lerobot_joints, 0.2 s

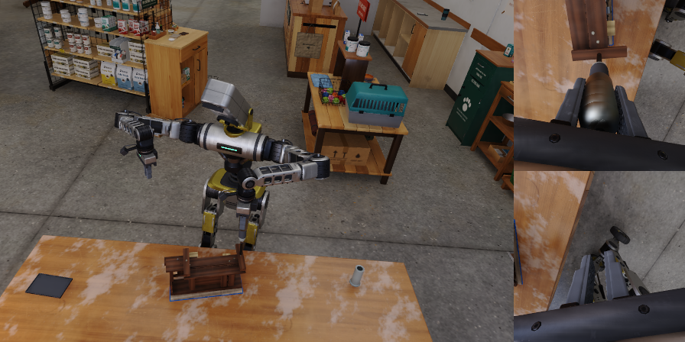R joints 111 79 -86 130 -71 106 93, 302 -300 353, 0 0 -100, -64 -77 0, 14. L joints 118 42 -106 98 -69 90 -26, 444 181 359, 1 -1 -100, -99 -17 -1, 34. Torso joints 457. Base. Camera 1435 453 1346, -79 -19 -58, -29 96 8
{"right_j1.pos": 110.5, "right_j2.pos": 78.8, "right_j3.pos": -86.3, "right_j4.pos": 129.6, "right_j5.pos": -71.4, "right_j6.pos": 105.6, "right_j7.pos": 93.4, "right_grip.pos": 13, "left_j1.pos": 118.3, "left_j2.pos": 41.6, "left_j3.pos": -105.6, "left_j4.pos": 98.4, "left_j5.pos": -68.8, "left_j6.pos": 89.8, "left_j7.pos": -26.2, "left_grip.pos": 31, "t1.pos": 456.6, "forward.pos": 0.0, "left.pos": 0.0, "turn_left.pos": 0.0}

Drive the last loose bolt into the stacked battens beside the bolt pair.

{"right_j1.pos": 110.5, "right_j2.pos": 78.7, "right_j3.pos": -86.3, "right_j4.pos": 129.5, "right_j5.pos": -71.4, "right_j6.pos": 105.6, "right_j7.pos": 93.5, "right_grip.pos": 13, "left_j1.pos": 117.5, "left_j2.pos": 41.7, "left_j3.pos": -106.0, "left_j4.pos": 98.7, "left_j5.pos": -69.3, "left_j6.pos": 89.3, "left_j7.pos": -26.2, "left_grip.pos": 22, "t1.pos": 456.4, "forward.pos": 0.0, "left.pos": 0.0, "turn_left.pos": 0.0}
